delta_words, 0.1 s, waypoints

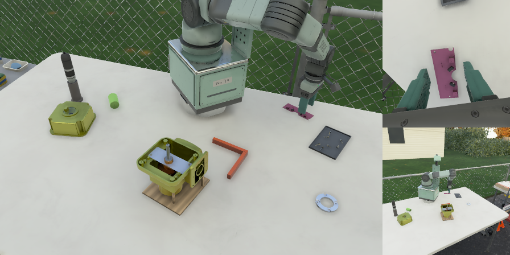R 436 764 1031, 1 100 2, -66 2 -75, 56. Camera 810, 0 65 76, 100 0 0

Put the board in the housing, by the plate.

R right 4 down 12 near 2 tipnear 1
